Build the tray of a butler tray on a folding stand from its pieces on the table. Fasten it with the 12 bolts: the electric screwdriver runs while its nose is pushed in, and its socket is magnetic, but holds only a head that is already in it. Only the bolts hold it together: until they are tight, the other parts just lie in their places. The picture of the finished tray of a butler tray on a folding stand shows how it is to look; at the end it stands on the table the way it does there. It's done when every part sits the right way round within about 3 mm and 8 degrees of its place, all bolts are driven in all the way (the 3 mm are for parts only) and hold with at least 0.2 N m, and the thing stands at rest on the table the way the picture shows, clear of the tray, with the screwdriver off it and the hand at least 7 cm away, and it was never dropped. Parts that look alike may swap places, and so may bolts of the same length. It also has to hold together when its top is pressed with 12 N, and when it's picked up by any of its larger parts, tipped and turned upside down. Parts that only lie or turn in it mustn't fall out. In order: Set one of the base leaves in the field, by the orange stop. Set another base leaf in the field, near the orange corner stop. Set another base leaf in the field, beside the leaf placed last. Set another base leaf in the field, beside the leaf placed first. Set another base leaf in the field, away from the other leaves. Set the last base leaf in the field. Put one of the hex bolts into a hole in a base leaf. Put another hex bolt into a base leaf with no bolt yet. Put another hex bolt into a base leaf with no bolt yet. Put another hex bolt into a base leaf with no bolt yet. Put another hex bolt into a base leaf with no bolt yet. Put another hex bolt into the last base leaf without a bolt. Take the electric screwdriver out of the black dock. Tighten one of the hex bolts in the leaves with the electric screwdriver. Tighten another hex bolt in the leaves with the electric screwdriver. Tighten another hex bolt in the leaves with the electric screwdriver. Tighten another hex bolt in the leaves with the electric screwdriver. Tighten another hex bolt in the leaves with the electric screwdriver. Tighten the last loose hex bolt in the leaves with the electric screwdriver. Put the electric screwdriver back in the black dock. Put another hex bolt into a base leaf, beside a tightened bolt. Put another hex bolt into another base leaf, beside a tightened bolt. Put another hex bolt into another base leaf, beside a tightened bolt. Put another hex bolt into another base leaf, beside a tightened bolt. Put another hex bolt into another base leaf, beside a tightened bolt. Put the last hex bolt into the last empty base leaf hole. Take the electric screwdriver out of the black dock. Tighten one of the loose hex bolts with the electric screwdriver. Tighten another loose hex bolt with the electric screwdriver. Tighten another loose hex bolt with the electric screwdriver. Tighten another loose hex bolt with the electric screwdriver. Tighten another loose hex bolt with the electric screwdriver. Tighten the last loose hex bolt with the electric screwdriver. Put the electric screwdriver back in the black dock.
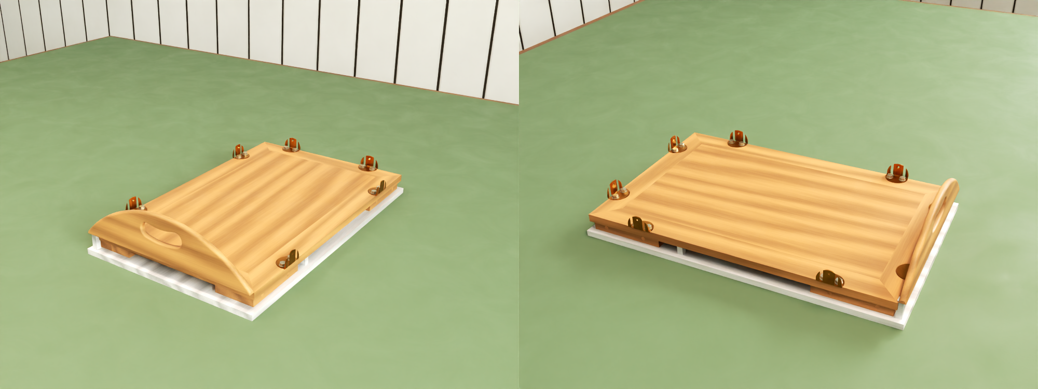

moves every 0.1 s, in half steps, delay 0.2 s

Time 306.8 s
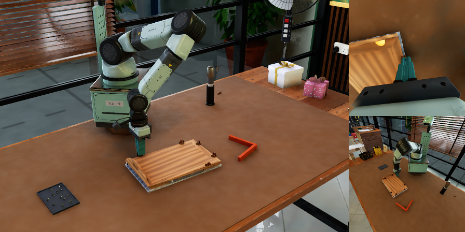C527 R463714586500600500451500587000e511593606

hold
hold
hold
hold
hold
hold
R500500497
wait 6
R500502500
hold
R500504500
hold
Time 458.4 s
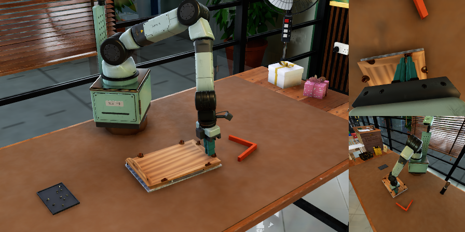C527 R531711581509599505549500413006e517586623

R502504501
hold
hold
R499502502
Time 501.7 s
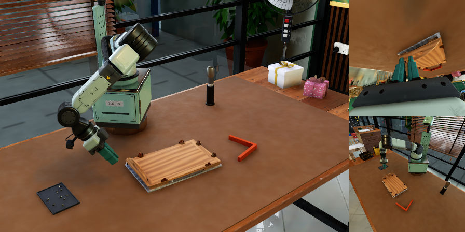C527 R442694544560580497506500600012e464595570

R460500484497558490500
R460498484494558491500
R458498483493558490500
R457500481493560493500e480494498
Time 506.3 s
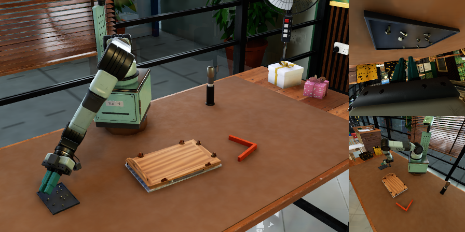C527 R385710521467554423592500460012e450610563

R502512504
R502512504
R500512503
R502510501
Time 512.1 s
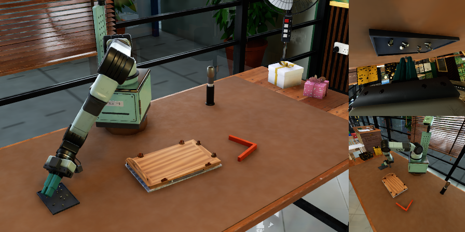C527 R386712523467554423592500460006e450612562

R554466534506474499500
R559468537506466499500
R561470539508456499500
R564472538511446498500
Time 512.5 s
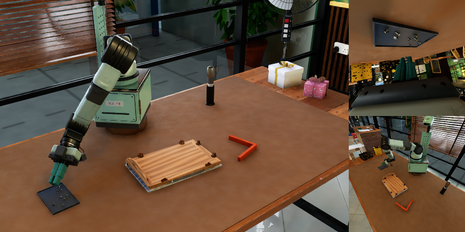C527 R394704528476556421596500470006e453603565

R564476538513440499500e494482505
R562480534512438501500
R557486531512438501500
R553488528510438503500
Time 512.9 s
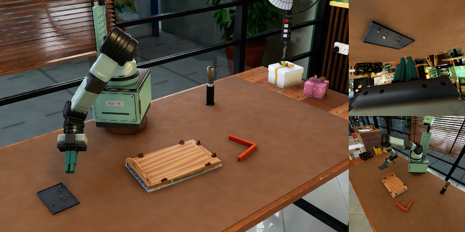C527 R407698536505562422600500506006e453597566

R550490526512438504500e509502501
R547494524511438505500
R545498523510438507500
R544498521509440509500
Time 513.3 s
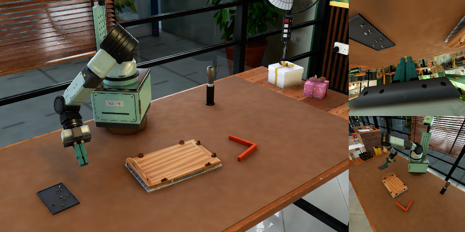C527 R419695542535569436588500548006e454596567

R545498520509440509500
R543498519509438509500e534510504
R542500517506438509500
R544500517505438511500
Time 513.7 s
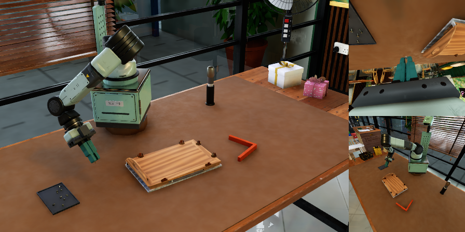C527 R429695547555576465554500584006e460597568

R542502517502442511500e548510512
R542500517502440511500
R540500516502440511500
R540498513499440512500
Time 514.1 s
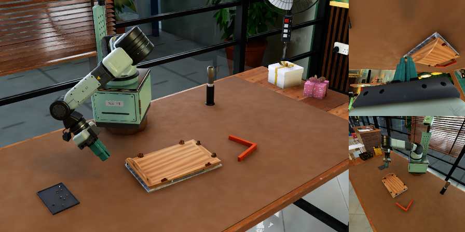C527 R437695550559580489518500598006e467599569

R540498513496440512500e557504523
R541498515496440512500
R540500516496440512500
R540502516496442509500
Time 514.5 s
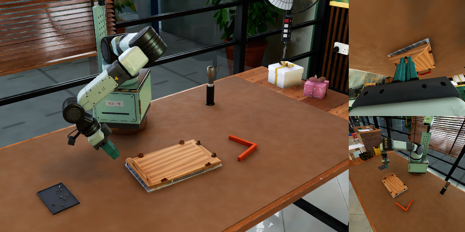C527 R445694553551585513474500597006e478599573

R541502515494440508500e561502539
R541500515491440509500
R541500515491440509500
R540500513490440507500
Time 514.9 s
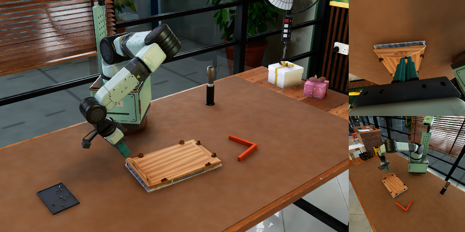C527 R454694556535589529436500577006e490600581

R537500514491440506500
R538500515489440505500e552496554
R540500513488440503500
R542500513488440503500
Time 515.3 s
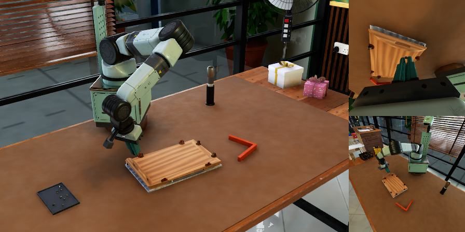C527 R462694559516593534409500542006e501598591

R542498513489440502500
R542500513488442499500
R541498515490440497500e531484559
R540496516490440497500
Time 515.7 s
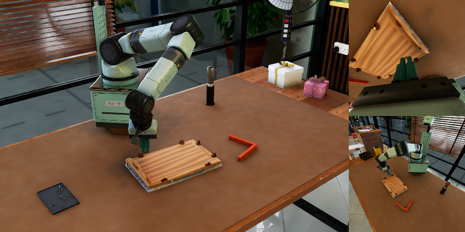C527 R471694562499596529400500499006e511596603

R542498517488440496500
R543500519489442495500
R543500519490442493500
R544500521491440491500
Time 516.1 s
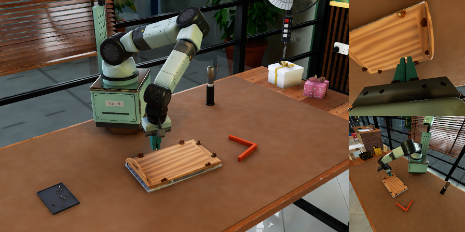C527 R481694566490598517412500452006e517590618

R544500524491438491500e504472547
R543500526491440491500
R545502527493440490500
R543502529495440489500
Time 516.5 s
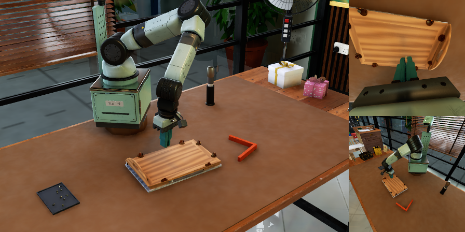C527 R490694571491599506442500419006e518584628

R547500534497440488500
R548500539498440489500e487468525
R550502543499440487500
R553504550501438488500
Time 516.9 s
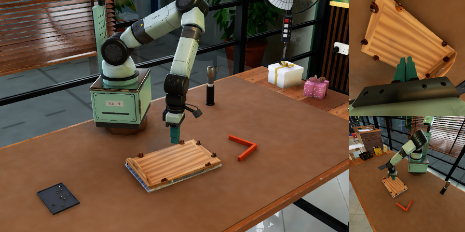C527 R499694578498600500481500402006e515577633

R550508553501442488500
R549516559503446490500e497490518
R538524564504454491500
R527530561503464492500
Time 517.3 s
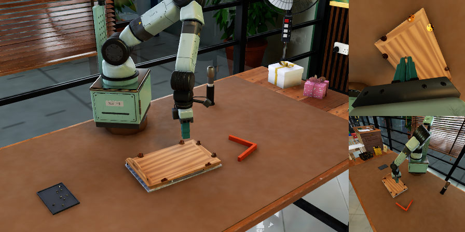C527 R509695587505600501519500402006e513573636

R519536556502476494500
R514544552502484497500
R510542537501490498500
R506538519
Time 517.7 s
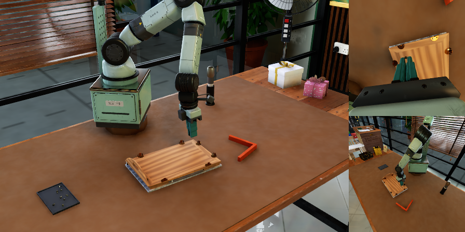C527 R515702599510599505545500411006e514573639

R504528505
R502518501
R502510501
hold
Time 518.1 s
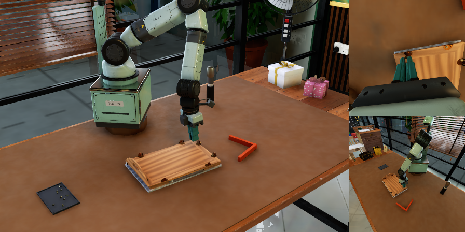C527 R517709604510599505549500413006e517579638

hold
hold
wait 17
R502504501
R502506501
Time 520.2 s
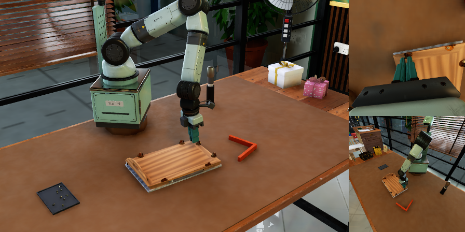C527 R517711605510599505549500413006e518580638

R502508501e507510505
R502506501
R502506501
hold
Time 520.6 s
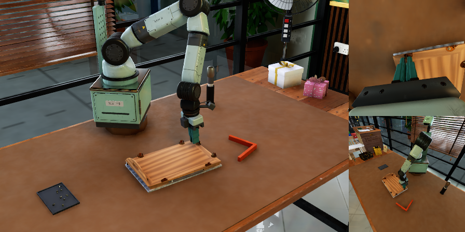C527 R517712605510599506549500413006e518581638

R500502500
R502502501
hold
R500502500
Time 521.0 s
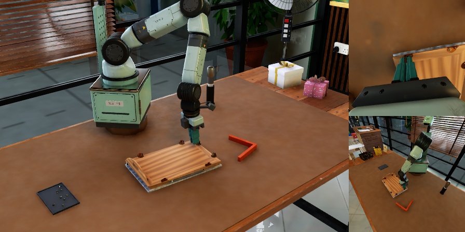C527 R517713605510599506549500413006e519582639

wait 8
R500502500
R500504500
R500504500
R500504500
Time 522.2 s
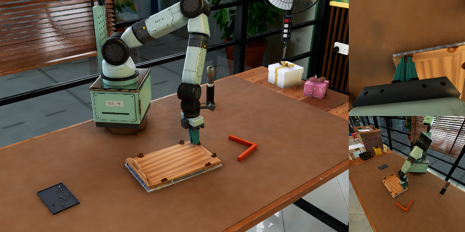C527 R517713605510599505549500413006e519582639

hold
R500504500
hold
R500504500
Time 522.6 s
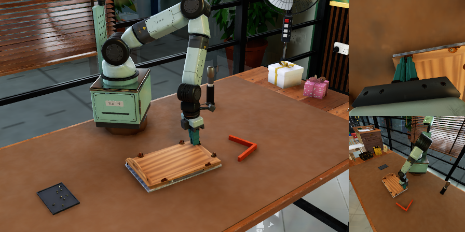C527 R517714605510599505549500413006e520583638

hold
R500504500
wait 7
Re481484457
hold
R500504500501500498503
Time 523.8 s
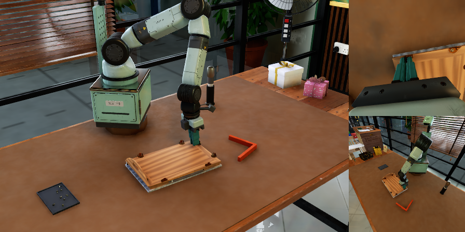C527 R517714605510599505549500413006e520583638

hold
hold
hold
hold
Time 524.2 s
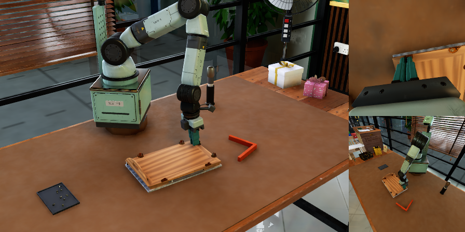C527 R517714605511599506549500413008e517581633

hold
hold
hold
hold
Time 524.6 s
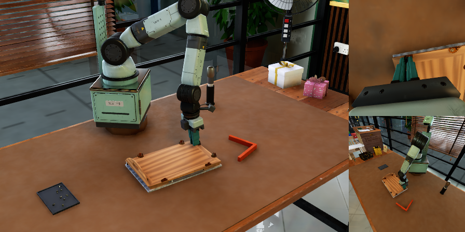C527 R517714605511599506549500413008e517581633

hold
hold
hold
hold
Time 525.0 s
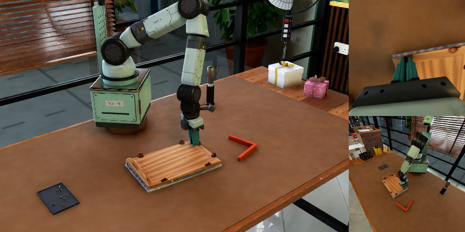C527 R517714605511599506549500413008e517581633

hold
hold
hold
hold
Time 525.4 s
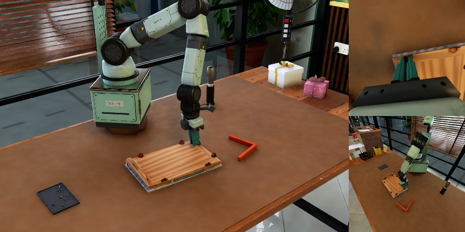C527 R517714605511599506549500413008e517581633

hold
hold
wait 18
R501500498
R501496498
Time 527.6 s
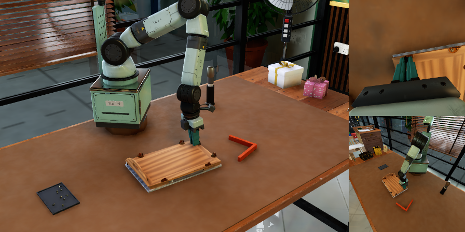C527 R517714605511599506549500413008e517581633

R501488498
R500480500
R500468497
R497458490499502502500
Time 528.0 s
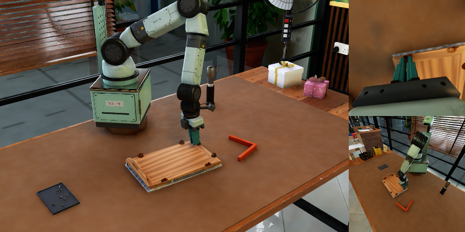C527 R517713605511599506549500413009e517580633

R490448469498508503500
R482448446498514506503
R473450431497524508500
R466458434496530509500e497492505
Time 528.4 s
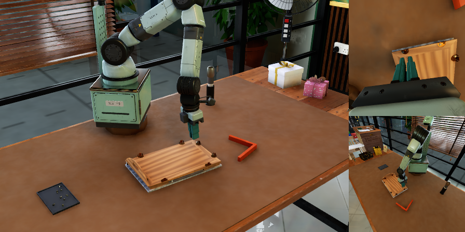C527 R516703600510599504546499411009e512573634

R460468439496534512500
R453480445496536512500
R452488454496536512500
R456492459498536513500
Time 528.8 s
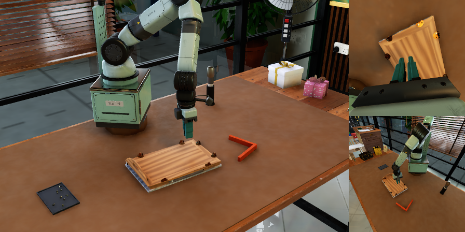C527 R509695587503600501525500403012e510570634

R459496461500536514500
R458500463501536513500
R457502467501536513500
R459502471501536513500
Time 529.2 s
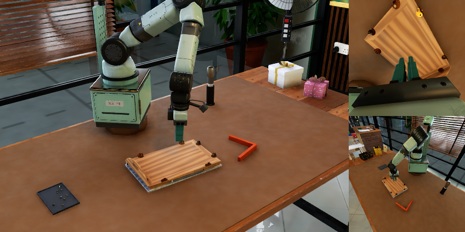C527 R499694578493600500499500400012e513574633

R461500472501536513500
R460500474503538512500
R460500477503536512500
R459500475503536512500
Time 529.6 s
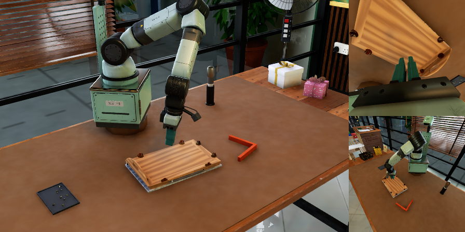C527 R491694572485599504472500404012e516581629

R462500478506536512500
R462500480507536510500
R460500481507536510500e501538461
R460500481507536510500
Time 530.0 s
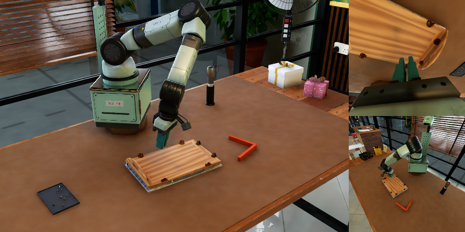C527 R482694567479597514445500416012e517590620

R463502483507536510500
R460502484509538509500
R460502487510536507500
R461500489510536507500
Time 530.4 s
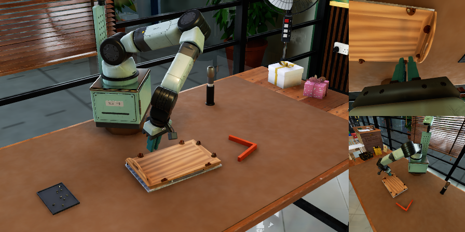C527 R474694563477594524427500432012e517595614

R459500488511536508500
R459500488511536505500
R459500488511536505500
R461498489511538505500
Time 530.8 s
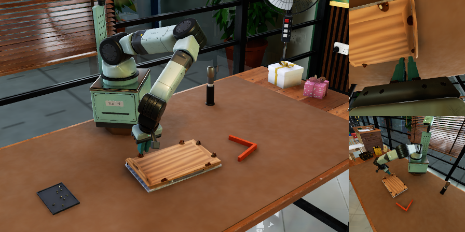C527 R465694560481590538410500456012e511601600

R460500491512536504500
R459500493512536504500
R460500491513536502500
R458498490513536502500
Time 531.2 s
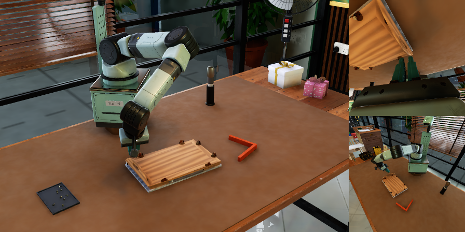C527 R457694558490586550402500481012e503606589

R457498491513536499500e449522451
R456498493513538499500
R455500495513536499500
R455500495511536498500
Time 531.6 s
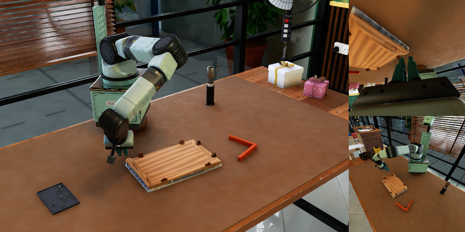C527 R448694557504581559400500508012e491610579

R452502498512536497500
R452500498512536497500
R450500498511538495500
R450500498511536495500
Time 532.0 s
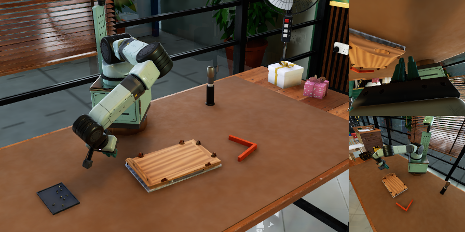C527 R439694556520576562405500530012e481612572

R447502499512536494500e403494470
R444502497510536493500e389482473
R439504493509536491500e386490480
R435506491510536493500e382498487
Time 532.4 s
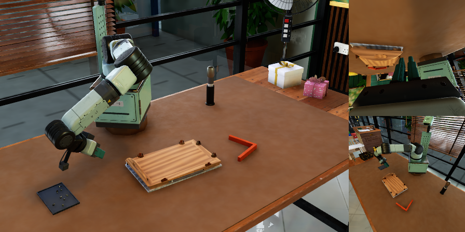C527 R427694555542569560418500557012e458613564

R429510486510536493500e371504494
R425512478509536491500e364510504
R422516471506532492500e367524511
R426518467505528493500e380538517
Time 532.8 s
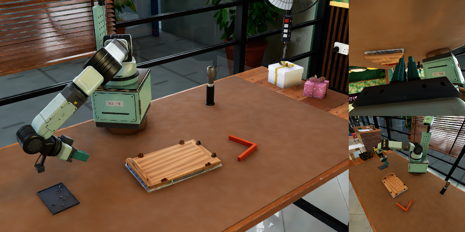C527 R414695553558562553433499574012e438613562

R433524467503520495500e393548522
R440530470501514496500
R463530479
R487530491
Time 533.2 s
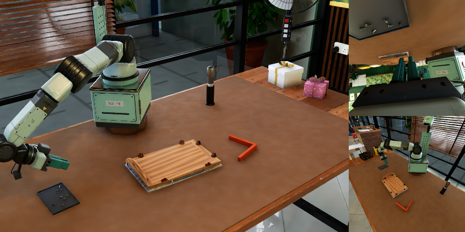C527 R399700546569558544447499585012e413620565

R501524498500500500500
R503516500
hold
R500504500
